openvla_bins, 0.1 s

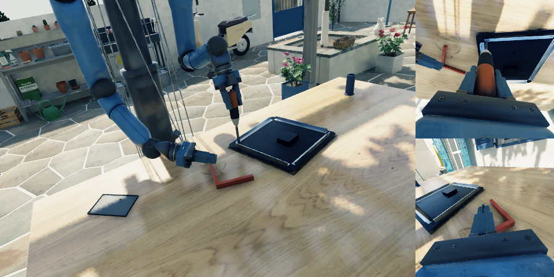R 19 71 905, 98 16 -13, -19 50 -84, 2. L 102 -132 1003, 31 92 23, 87 -37 33, 38. Base. Camera 1342, -16 -86 -49

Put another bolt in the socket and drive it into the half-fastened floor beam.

128 128 128 128 128 128 12 128 128 128 128 128 128 80 128 128 128
